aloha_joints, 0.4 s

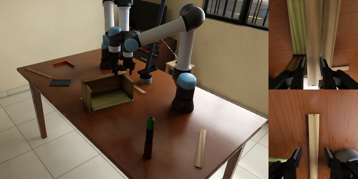R joints 56 -11 144 133 90 -28, 118 -92 834, 0 0 -100, -99 10 0, 55. L joints 40 0 113 113 89 28, 330 20 954, -1 0 -100, -20 -98 0, 30. Camera 1223 1163 1638, -60 -63 -49, -74 67 4
[0.689, 0.008, 1.966, 1.967, 1.560, 0.487, 0.36, 0.982, -0.195, 2.515, 2.321, 1.569, -0.486, 0.65]

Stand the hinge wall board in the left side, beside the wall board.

[0.686, 0.011, 1.973, 1.976, 1.556, 0.483, 0.25, 0.981, -0.195, 2.515, 2.321, 1.569, -0.486, 0.65]
